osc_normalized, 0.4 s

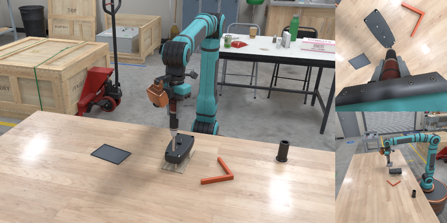R 628 -49 260, 0 0 -100, 44 90 0, 33. Camera 1648 191 787, -87 -23 -44, -26 97 1

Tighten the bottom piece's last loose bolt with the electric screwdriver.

[0.005, 0.042, -0.029, 0.000, 0.000, 0.000, 1.00]
